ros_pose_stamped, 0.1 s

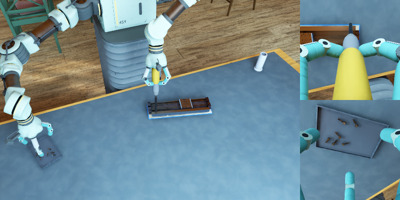R 487 -548 75, 0 0 -100, -100 -7 0, 101, tips 0 -58 146, 51 29 146, -51 29 147. L 451 -7 195, 28 -9 -96, 24 -96 16, 24, tips 0 23 132, 16 -9 132, -16 -9 132. Base. Camera 1218 -331 986, -63 24 -73, 36 93 0
right_pose: {position: {x: 0.4868, y: -0.5483, z: 0.0748}, orientation: {x: -0.733, y: 0.680, z: -0.002, w: 0.001}}
right_gripper: {position: 0.1006}
right_thumb: {thumb_x: 0.0000, thumb_y: -0.0579, thumb_z: 0.1463}
right_index: {index_x: 0.0506, index_y: 0.0291, index_z: 0.1465}
right_middle: {middle_x: -0.0509, middle_y: 0.0292, middle_z: 0.1465}
left_pose: {position: {x: 0.4513, y: -0.0066, z: 0.1950}, orientation: {x: 0.981, y: 0.130, z: 0.132, w: 0.063}}
left_gripper: {position: 0.0238}
left_thumb: {thumb_x: 0.0000, thumb_y: 0.0226, thumb_z: 0.1320}
left_index: {index_x: 0.0164, index_y: -0.0088, index_z: 0.1323}
left_middle: {middle_x: -0.0164, middle_y: -0.0086, middle_z: 0.1321}
base: {forward: 0.0000, left: 0.0000, turn_left: 0.000}

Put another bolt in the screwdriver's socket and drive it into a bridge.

right_pose: {position: {x: 0.4839, y: -0.5429, z: 0.0658}, orientation: {x: -0.844, y: 0.536, z: -0.001, w: 0.001}}
right_gripper: {position: 0.0809}
right_thumb: {thumb_x: 0.0000, thumb_y: -0.0512, thumb_z: 0.1463}
right_index: {index_x: 0.0394, index_y: 0.0230, index_z: 0.1465}
right_middle: {middle_x: -0.0397, middle_y: 0.0231, middle_z: 0.1465}
left_pose: {position: {x: 0.4510, y: -0.0066, z: 0.1960}, orientation: {x: 0.981, y: 0.130, z: 0.132, w: 0.063}}
left_gripper: {position: 0.0088}
left_thumb: {thumb_x: 0.0010, thumb_y: 0.0076, thumb_z: 0.1211}
left_index: {index_x: -0.0031, index_y: 0.0047, index_z: 0.1143}
left_middle: {middle_x: 0.0015, middle_y: 0.0006, middle_z: 0.1191}
base: {forward: 0.0000, left: -0.0001, turn_left: 0.000}
